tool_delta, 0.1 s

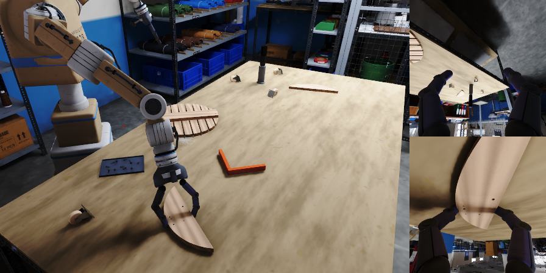R -70 591 563, 22 87 -45, 90 0 44, 65, tips 0 -43 146, 0 38 146. L -251 340 1580, 41 91 11, -24 -1 97, 99, tips 0 58 146, 0 -58 147. Base. Camera 606, 0 51 86, 100 0 0

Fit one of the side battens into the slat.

R500500500500500500485t500537490i500450480 L500500500500500500501t500500500i500499500 B500500500
